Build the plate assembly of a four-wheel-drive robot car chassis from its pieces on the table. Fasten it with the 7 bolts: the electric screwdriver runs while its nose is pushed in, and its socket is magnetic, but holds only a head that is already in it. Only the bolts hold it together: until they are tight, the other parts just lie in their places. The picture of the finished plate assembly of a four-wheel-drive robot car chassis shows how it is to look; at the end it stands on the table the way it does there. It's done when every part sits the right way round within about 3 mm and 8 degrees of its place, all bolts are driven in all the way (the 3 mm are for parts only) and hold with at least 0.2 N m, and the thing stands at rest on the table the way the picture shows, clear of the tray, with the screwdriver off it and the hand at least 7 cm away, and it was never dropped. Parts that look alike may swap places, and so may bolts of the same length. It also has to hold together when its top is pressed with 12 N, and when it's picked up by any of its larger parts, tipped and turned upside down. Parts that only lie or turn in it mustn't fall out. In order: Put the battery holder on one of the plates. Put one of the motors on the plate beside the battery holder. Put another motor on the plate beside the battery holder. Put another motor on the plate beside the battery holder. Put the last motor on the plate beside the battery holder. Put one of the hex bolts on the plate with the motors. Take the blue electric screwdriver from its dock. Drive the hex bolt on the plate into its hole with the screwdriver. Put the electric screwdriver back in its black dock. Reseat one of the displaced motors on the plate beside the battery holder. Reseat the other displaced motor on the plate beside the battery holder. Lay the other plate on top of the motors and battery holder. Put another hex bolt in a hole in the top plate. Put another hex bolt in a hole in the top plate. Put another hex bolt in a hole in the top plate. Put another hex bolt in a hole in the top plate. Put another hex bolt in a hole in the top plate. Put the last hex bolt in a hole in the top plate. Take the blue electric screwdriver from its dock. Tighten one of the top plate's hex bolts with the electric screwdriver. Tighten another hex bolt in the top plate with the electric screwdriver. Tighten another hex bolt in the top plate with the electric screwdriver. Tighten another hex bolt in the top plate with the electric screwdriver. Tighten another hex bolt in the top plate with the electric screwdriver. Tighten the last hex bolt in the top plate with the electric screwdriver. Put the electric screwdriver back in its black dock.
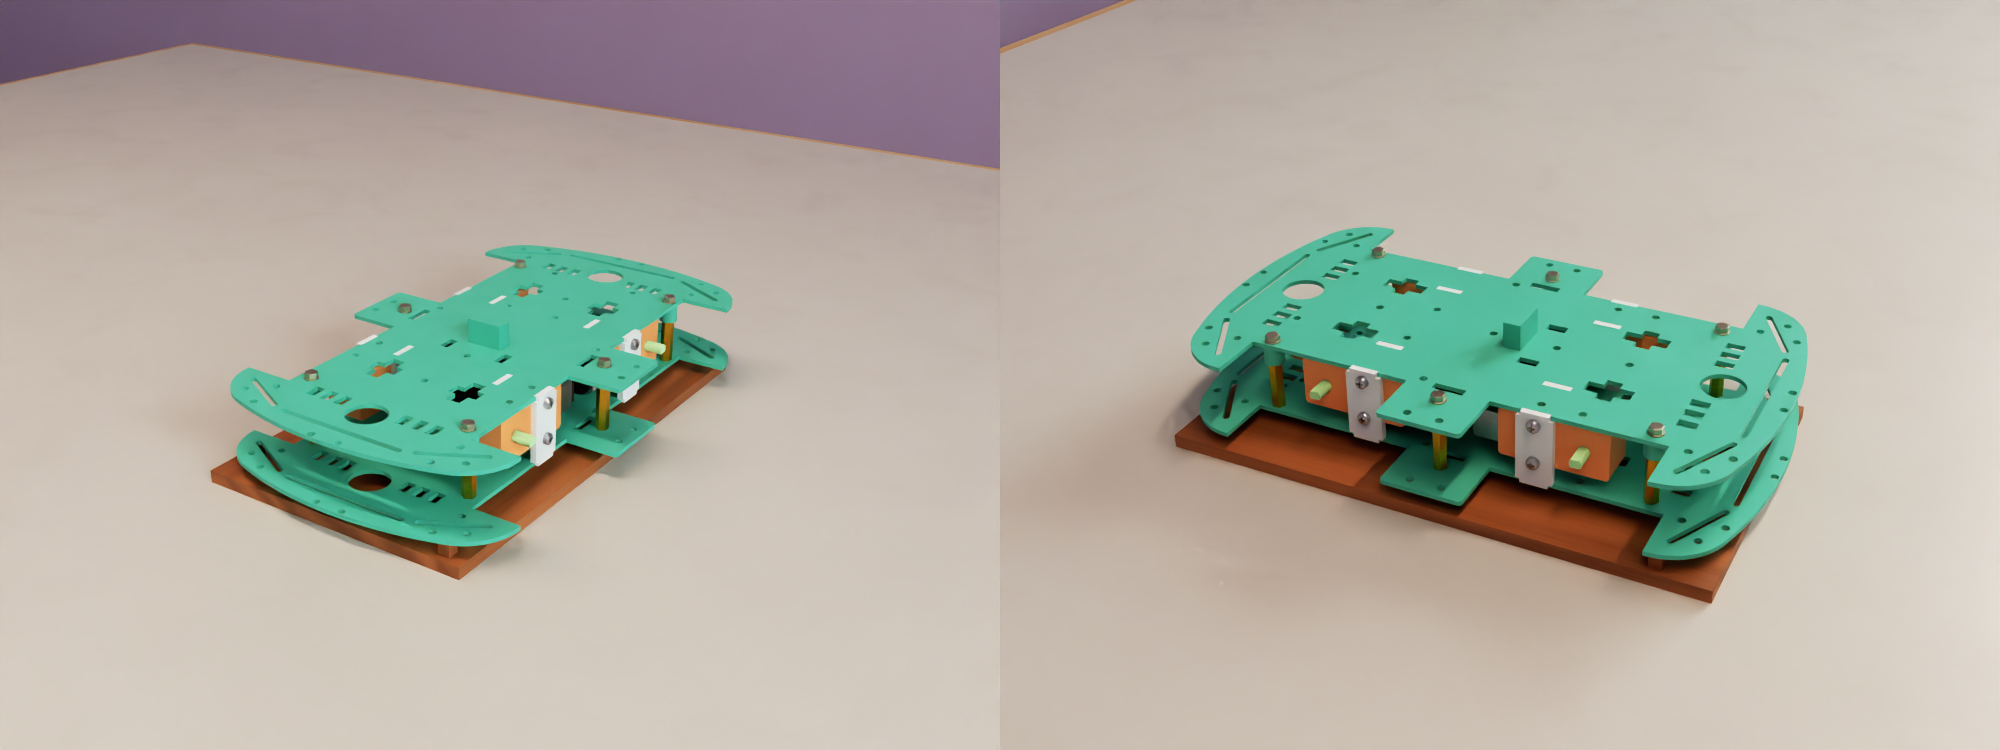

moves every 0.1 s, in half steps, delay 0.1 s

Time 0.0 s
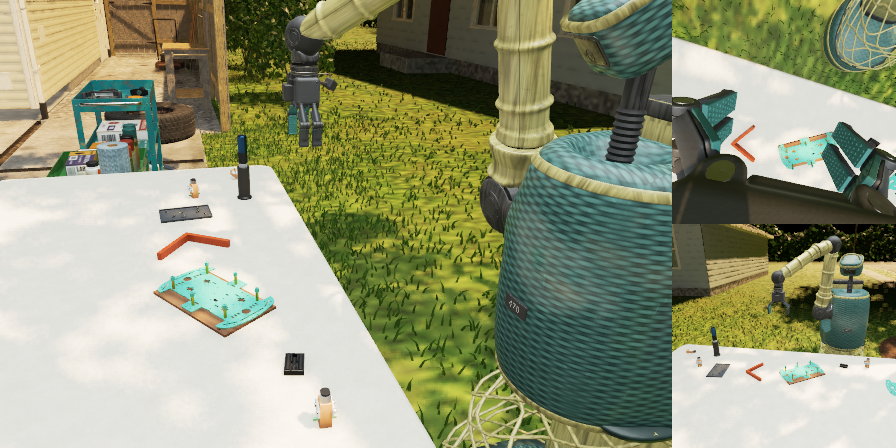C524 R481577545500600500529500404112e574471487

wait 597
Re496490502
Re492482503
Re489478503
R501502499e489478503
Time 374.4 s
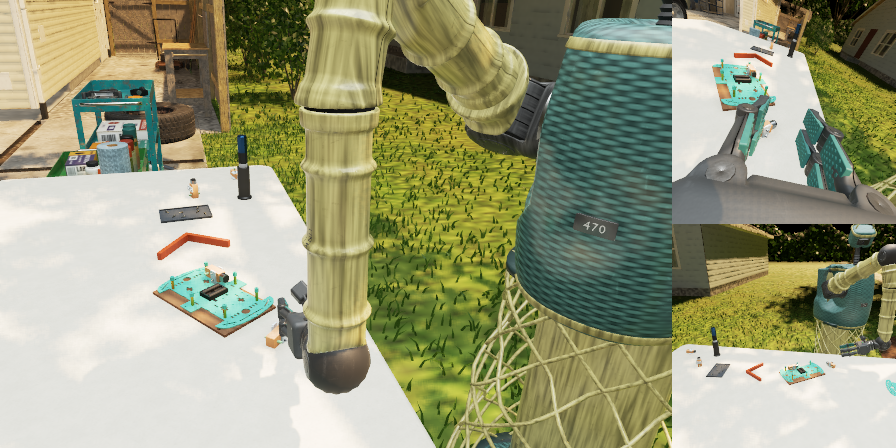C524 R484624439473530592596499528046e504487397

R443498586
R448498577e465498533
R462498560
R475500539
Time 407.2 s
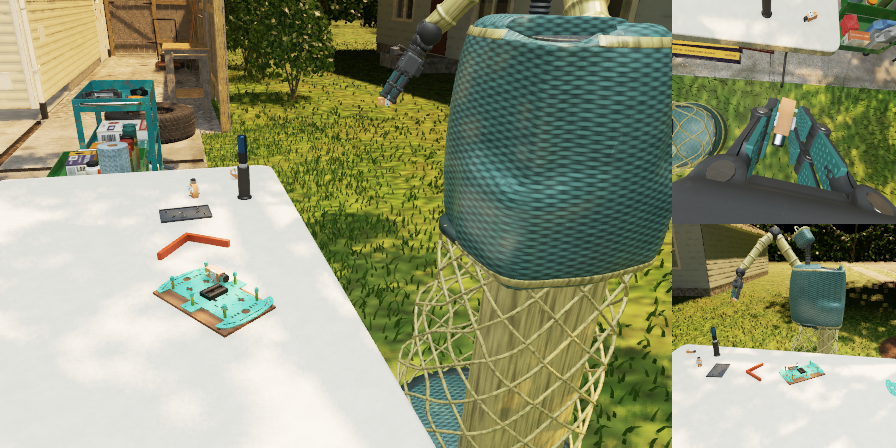C524 R539571687450587496491500600024e642441642

R467500483500494500500 B499500540
R468500482500494500500 B499500546
R469498480500494500500 B500500553
R471500482500494500500e483506504 B500500558
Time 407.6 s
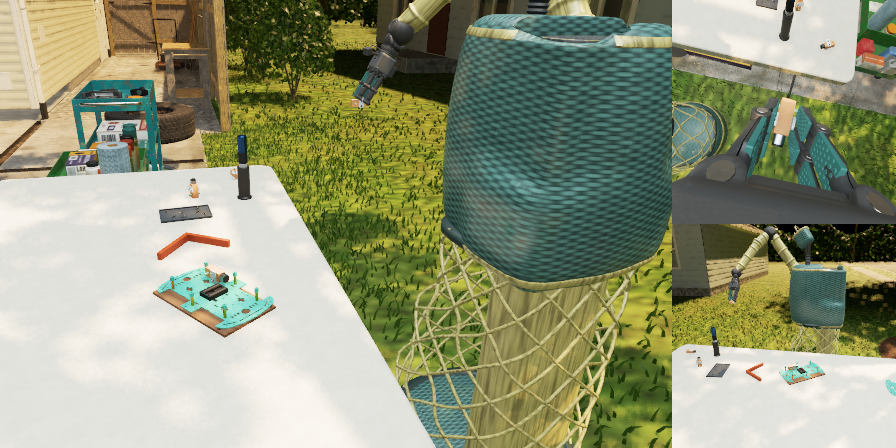C524 R514571672452587487474500597024e622442644

R474502481 B500500562
R478498480499496501500 B500500567
R481496480501494501500 B500500571
R484498482 B500500575
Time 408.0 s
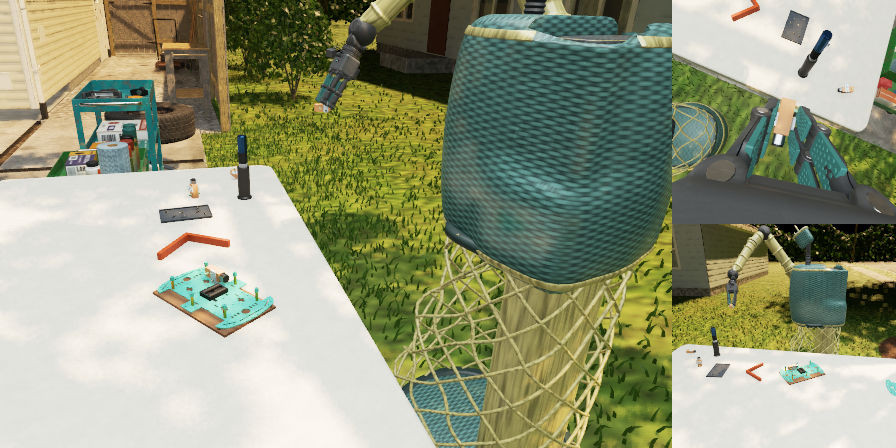C524 R484571647456587476453501588024e596443643

R486500482500496500500 B500500579
R489500482 B500500581
R491500483500498500500 B500500583
R492500488500498500500 B500500584
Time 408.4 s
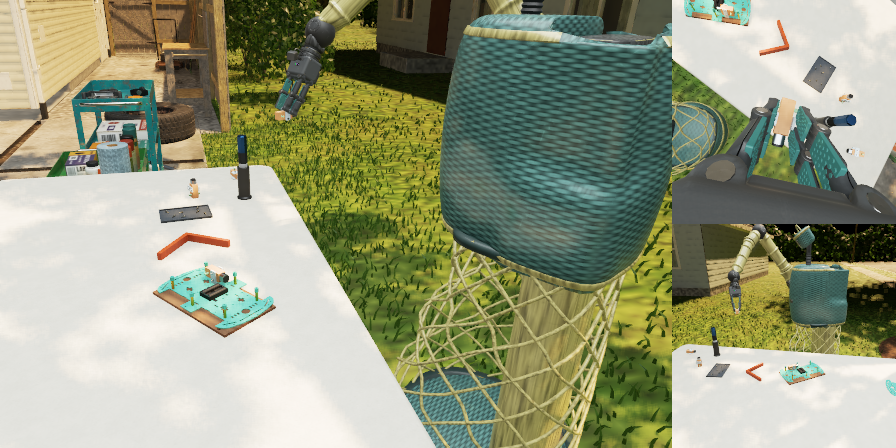C524 R459571610464587466432500573024e568443635

R495498490 B500500586
R498498493 B500500586
B500500585
B500500585
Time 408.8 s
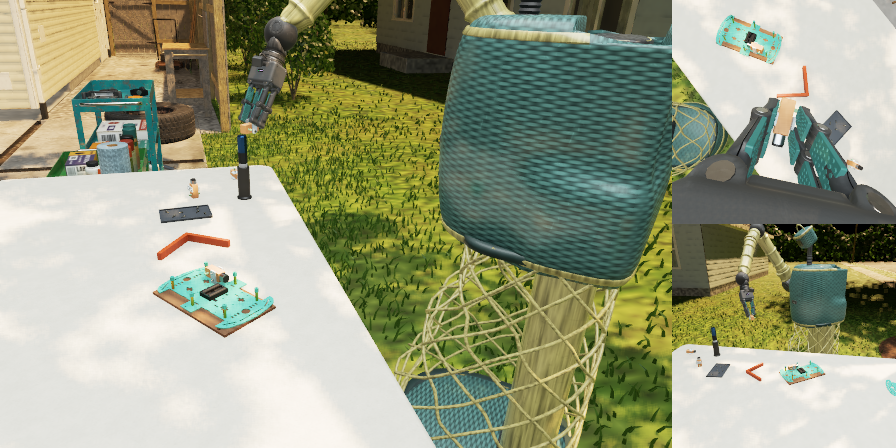C524 R443571566474587457415501553024e542443619

B500500584
R500500503 B500500582
R500500506 B500500580
R501500511 B500500577
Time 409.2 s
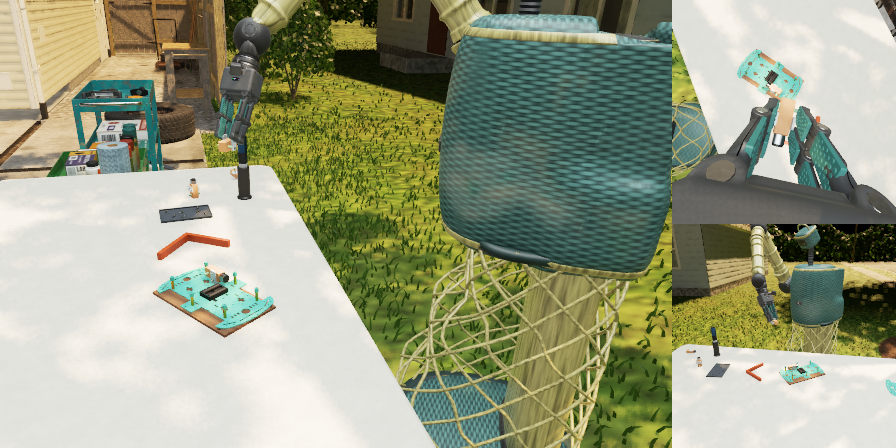C524 R440571524486587452405500530024e523443600

R501498514499502501500 B500500574
R499498516 B500500570
R498498517500504500500 B500500566
R497500521 B500500561
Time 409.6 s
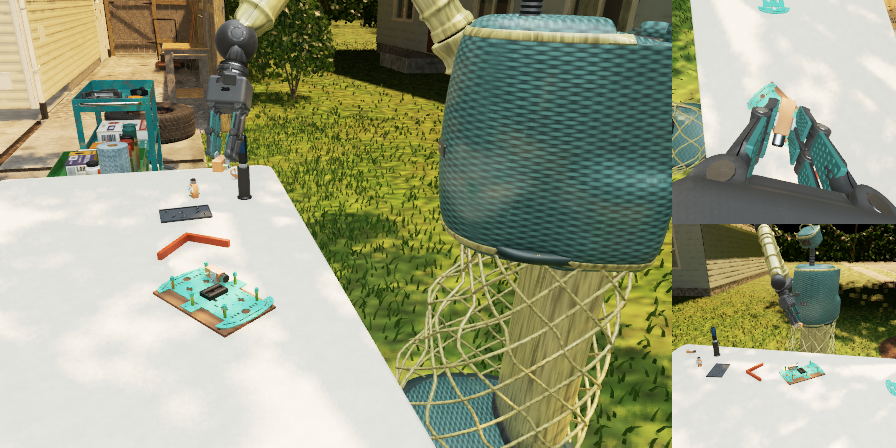C524 R445571491495586450400500510024e510443583

R495500523500504500500 B500500556
R493500526500504500500 B500500550
R490498529500506500500 B500500545
R490498529500506500500 B500500539
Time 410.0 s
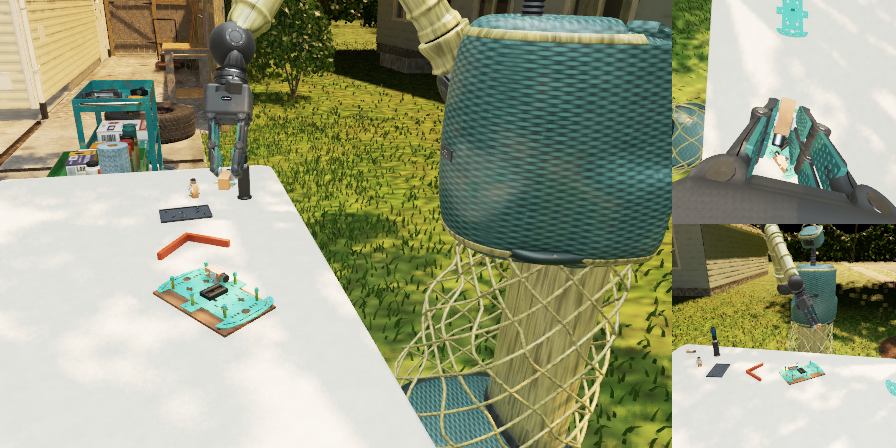C524 R451571469502587450400500497024e504442570

R490498529500506500500 B500500532
R487498532500506500500 B500500525
R486500533500506500500e497498527 B500500518
R486500536500506500500 B500500512
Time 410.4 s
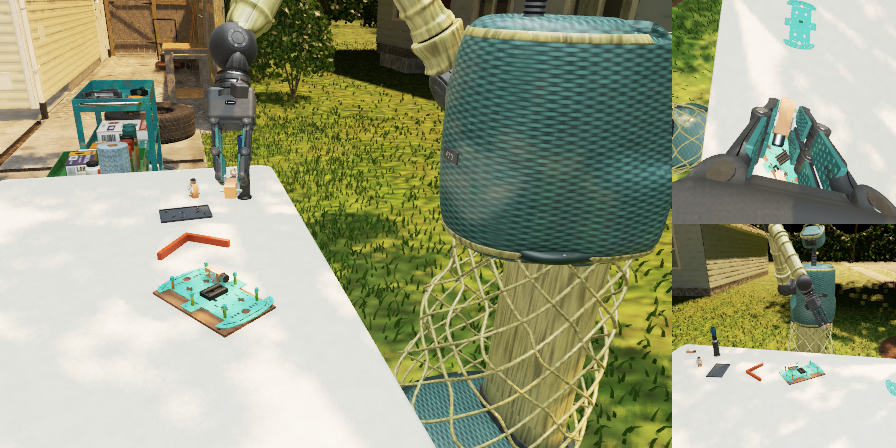C524 R455571462504587450400500492024e501441566

R486500533500506500500
R487498532500504500500
R490498526500504500500
R492500517
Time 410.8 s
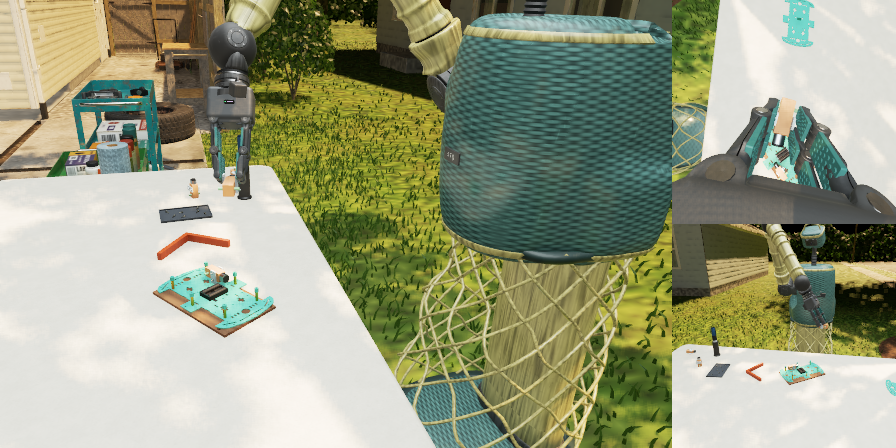C524 R453571466503586450400500495024e501441570

R498500509
hold
hold
hold
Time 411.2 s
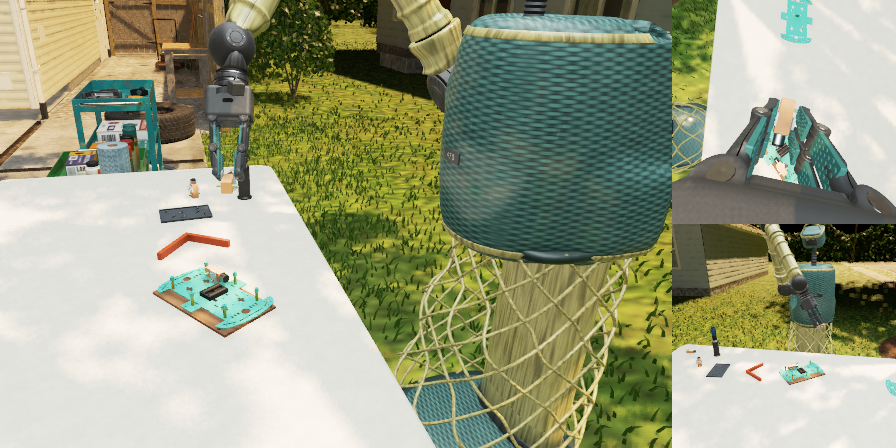C524 R452571468503586450400500496024e501441571

R500500500500502500500
hold
R501500499500500500500
R500498500
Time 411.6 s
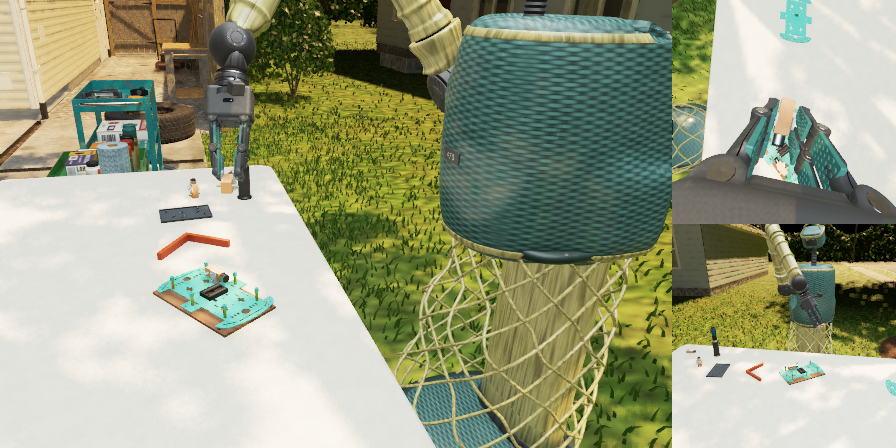C524 R452571468502586450400500496024e501440571

hold
hold
hold
R501500499
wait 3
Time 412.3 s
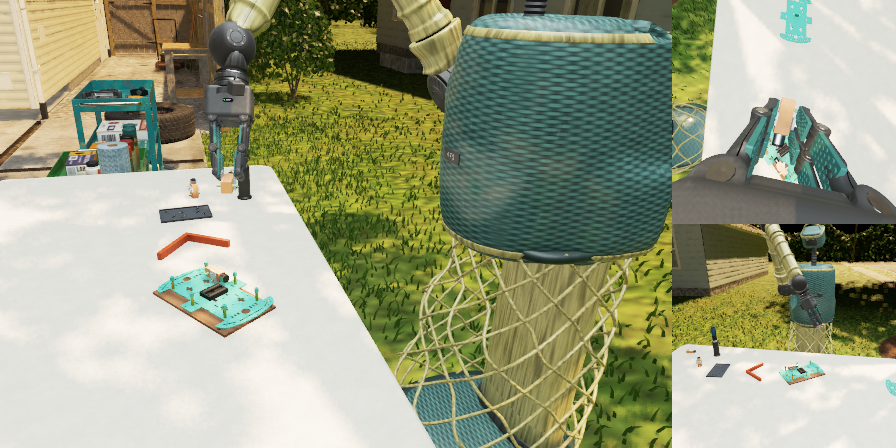C524 R452571468502586450400500496024e501441571

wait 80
R501502499500498500500
R501506499503496500500
R503512497506492500500e492506488
R507518495507488501500e488510486
R507524495510486501500e484514482
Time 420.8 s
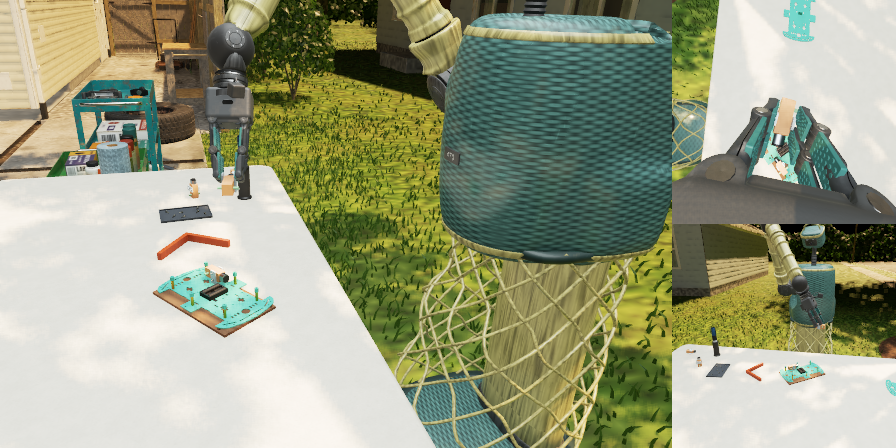C524 R453573468504588452400501492024e500442569

R506528497514484502500e482516475
R504532496516480504500
R504538498519478503500e481520464
R503542500522478506500e480524463
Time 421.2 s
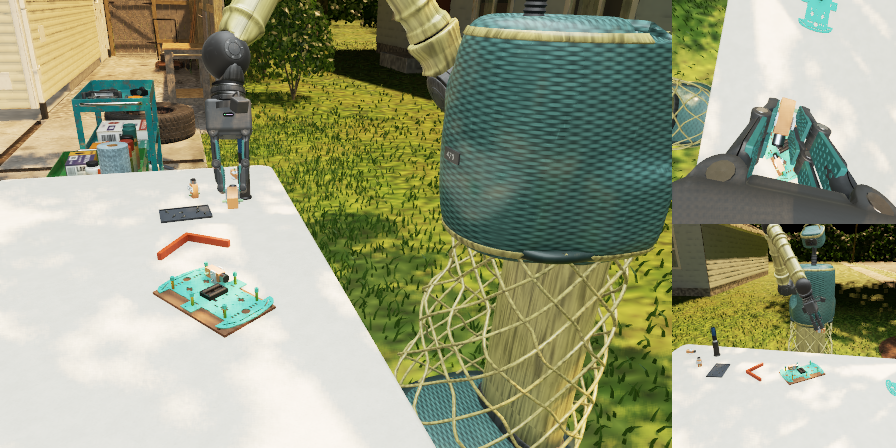C524 R454580467509592462402500478024e496445562

R497544503523476507500e484522455
R493546505526476510500e486522447
R489546506529476513500e490524442
R485546508532478516500e494524438
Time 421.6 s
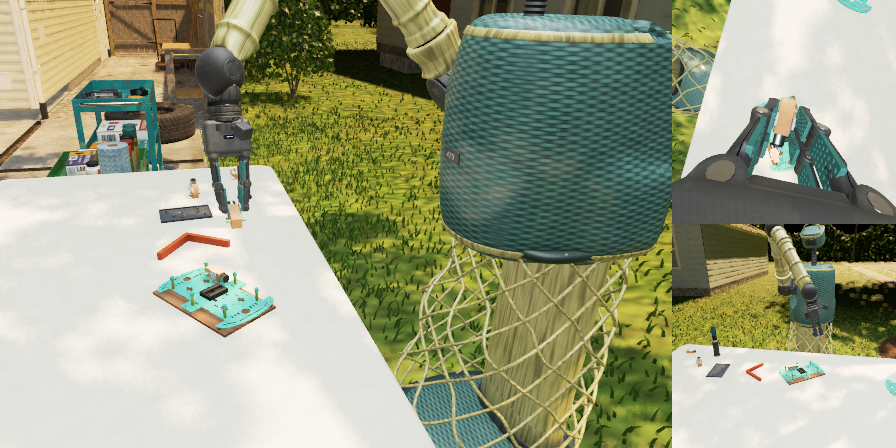C524 R453588468509597479407500464024e493449555

R478542510535480518500e496526434
R473540508536480520500e495528431
R468538506536482522500e497532429
R463536505537484525500e497536429
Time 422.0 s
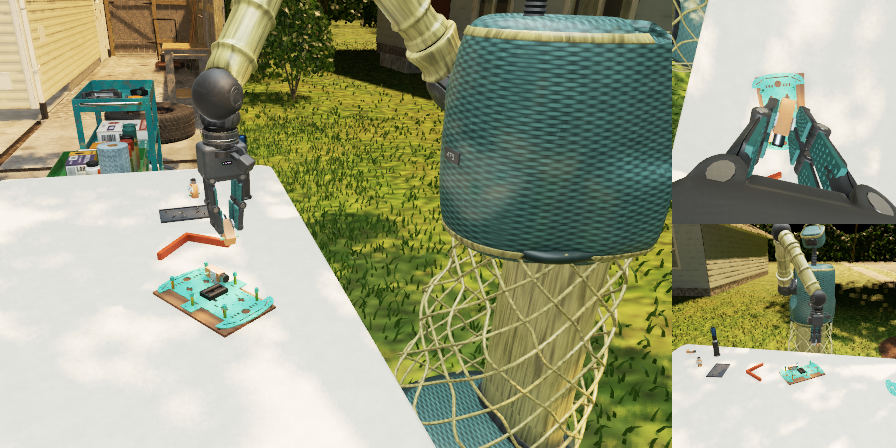C524 R447599470497600507415501448024e490457539

R458532502538486527500e494542432
R453526498537486528500e489548435
R452524494535486530500e483554441
R448518488535488530500e478562447
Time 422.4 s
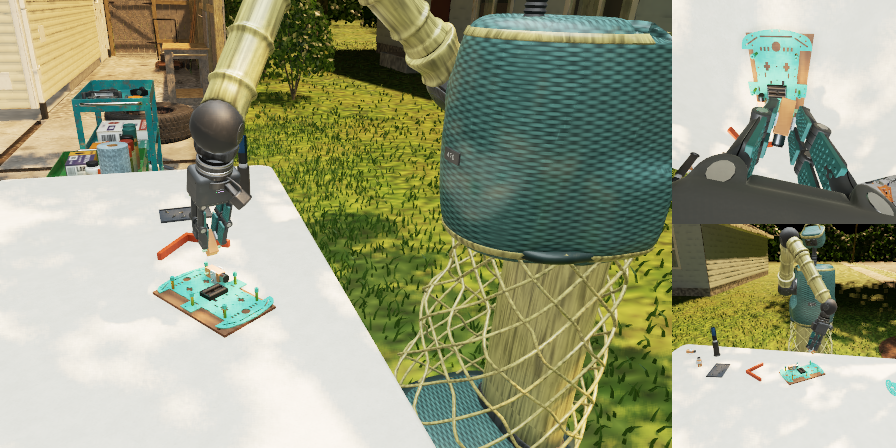C524 R438605470476592532421501439024e487467526

R447514481534490531500e474570452
R448508477531490528500e471570460
R453504474527490524500e472566466
R459500471522492523500e475562471
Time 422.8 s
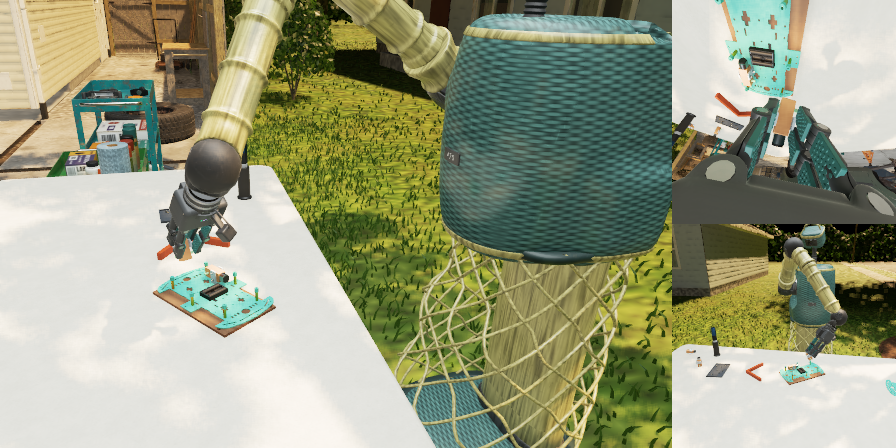C524 R427608466456575550426501433024e481482518

R463498469519492520500e478560477
R469498469518492519500e481556480
R473494470515492516500e484550482
R479492470512494514500e487544485
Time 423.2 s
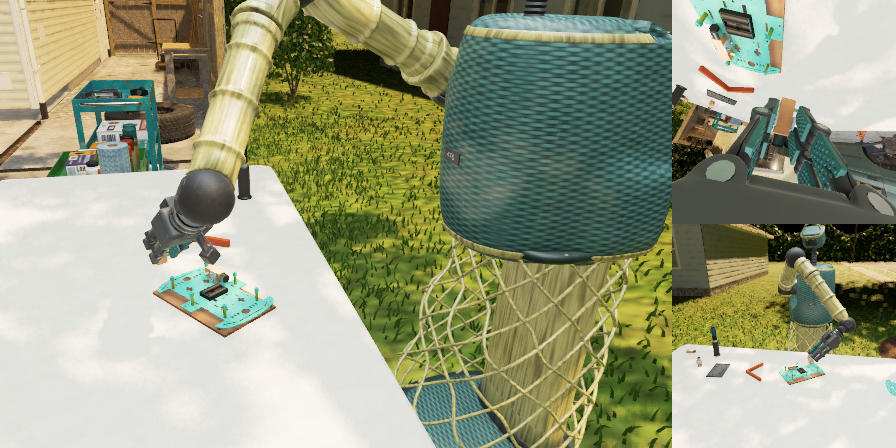C524 R419607459444561556429500429024e476494514

R482492473510494512500e490538488
R485494475508494510500e492532488
R489494482506496508500e495524490
R494494486
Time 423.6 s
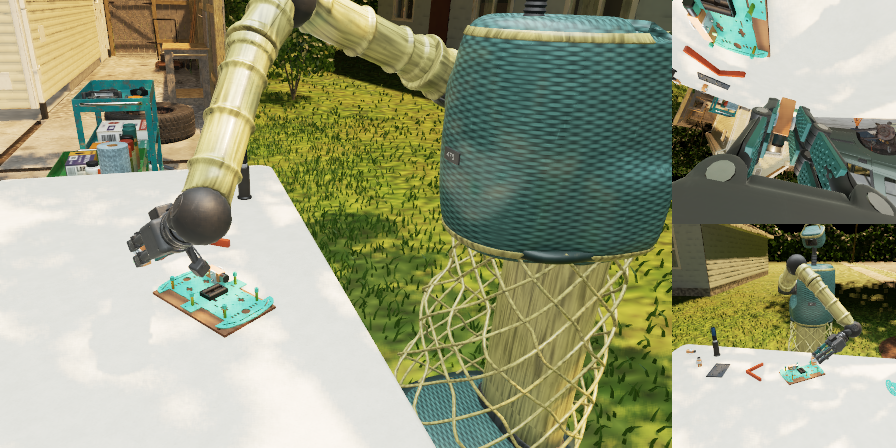C524 R415606454437552558432500427024e474501512

R497496492503498503500e498510496
hold
hold
hold
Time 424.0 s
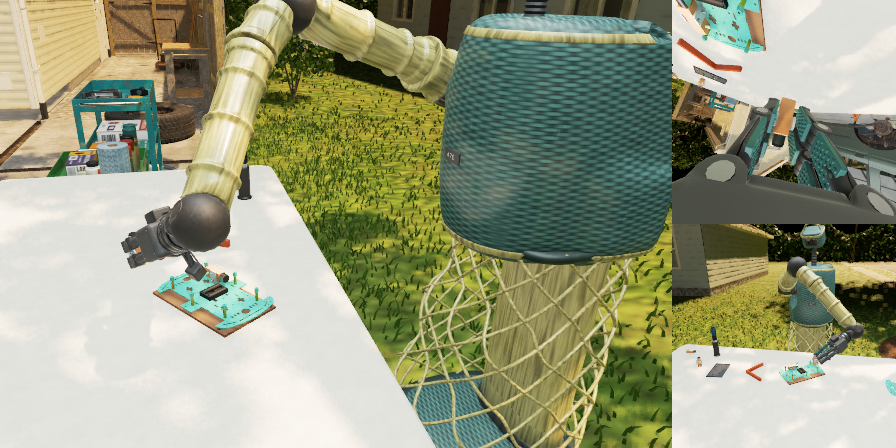C524 R414605452436550558433500426024e474502511

hold
hold
R500500500
R501508499
R501518499
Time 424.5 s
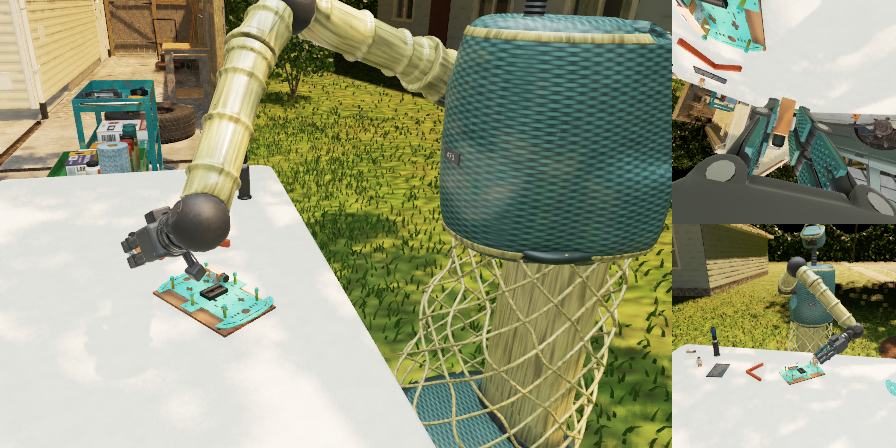C524 R414606452436550558433500426024e474503511

R500538500
R500556500e491540489
R501568501
R501568501
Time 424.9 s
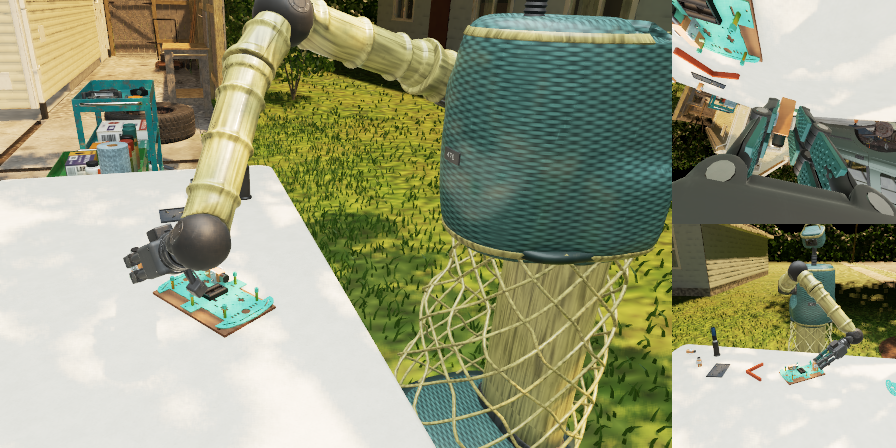C524 R414617452436550559433500426024e473510508

R501554499e494540489
R501534499
R501520501
R500506500
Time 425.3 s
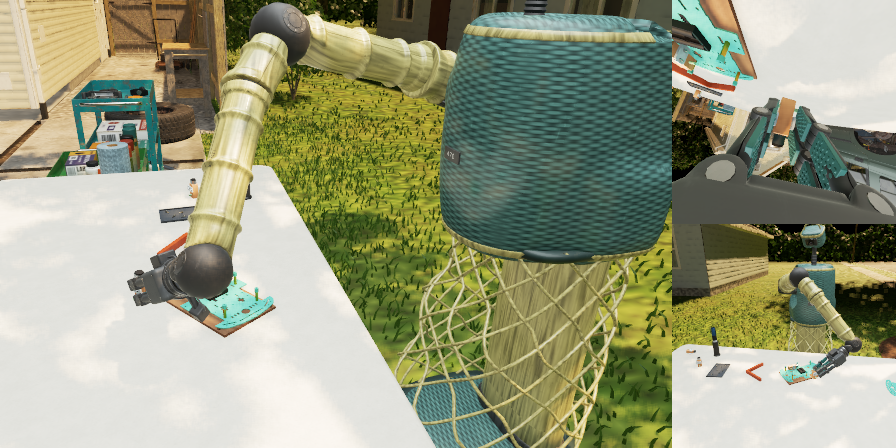C524 R414626452436550558433500426024e472517506

hold
hold
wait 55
R503502503
R505506507
